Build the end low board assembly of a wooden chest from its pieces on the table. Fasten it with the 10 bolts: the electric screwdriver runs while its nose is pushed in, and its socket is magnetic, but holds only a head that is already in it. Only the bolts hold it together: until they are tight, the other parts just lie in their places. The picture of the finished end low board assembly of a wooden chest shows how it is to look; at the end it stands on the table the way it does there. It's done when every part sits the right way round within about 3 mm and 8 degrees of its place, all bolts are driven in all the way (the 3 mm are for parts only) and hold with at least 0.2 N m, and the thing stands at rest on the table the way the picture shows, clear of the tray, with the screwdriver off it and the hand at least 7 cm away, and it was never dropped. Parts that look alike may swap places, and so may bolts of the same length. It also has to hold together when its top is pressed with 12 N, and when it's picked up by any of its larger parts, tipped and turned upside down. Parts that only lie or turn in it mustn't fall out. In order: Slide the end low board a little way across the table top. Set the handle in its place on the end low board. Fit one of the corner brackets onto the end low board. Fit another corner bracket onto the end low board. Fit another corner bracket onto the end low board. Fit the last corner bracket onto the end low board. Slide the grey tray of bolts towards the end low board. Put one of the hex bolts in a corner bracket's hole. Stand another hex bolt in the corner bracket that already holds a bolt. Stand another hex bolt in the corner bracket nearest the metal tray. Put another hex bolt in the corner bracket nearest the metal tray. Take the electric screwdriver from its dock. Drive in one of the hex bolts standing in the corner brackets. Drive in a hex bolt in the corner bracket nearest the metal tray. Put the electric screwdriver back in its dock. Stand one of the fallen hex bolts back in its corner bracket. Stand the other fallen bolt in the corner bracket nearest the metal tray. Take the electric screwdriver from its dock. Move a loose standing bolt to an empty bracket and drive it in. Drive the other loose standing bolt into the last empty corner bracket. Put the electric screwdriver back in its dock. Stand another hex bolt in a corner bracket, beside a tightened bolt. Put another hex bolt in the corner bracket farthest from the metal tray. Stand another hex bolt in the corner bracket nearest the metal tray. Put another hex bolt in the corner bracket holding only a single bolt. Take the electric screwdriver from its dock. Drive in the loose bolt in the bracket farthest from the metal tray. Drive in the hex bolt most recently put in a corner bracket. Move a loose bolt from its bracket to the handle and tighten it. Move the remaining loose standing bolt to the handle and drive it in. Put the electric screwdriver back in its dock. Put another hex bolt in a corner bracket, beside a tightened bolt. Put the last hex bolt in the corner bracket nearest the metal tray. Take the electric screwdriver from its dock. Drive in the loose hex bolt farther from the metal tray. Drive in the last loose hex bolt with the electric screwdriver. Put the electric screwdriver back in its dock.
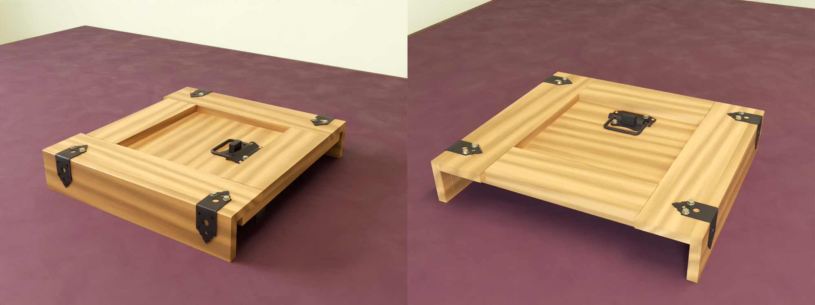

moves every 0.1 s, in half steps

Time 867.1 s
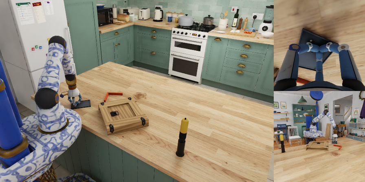C530 R380719581500600499480501598001t500492632i507504632m492504632e386584535

R499476501
R500458500i498498498
R503442500
R510426496t500503498
R529426490
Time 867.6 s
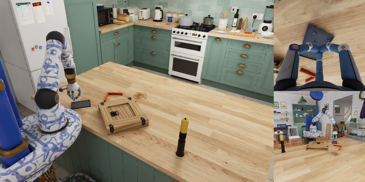C530 R381704581500600500480500598001t500492632i507504632m493504632e388575528

R560448482500498500500
R584474476500496500500
R593490471499494499500
R595498470499494499500
R594502472500494500500
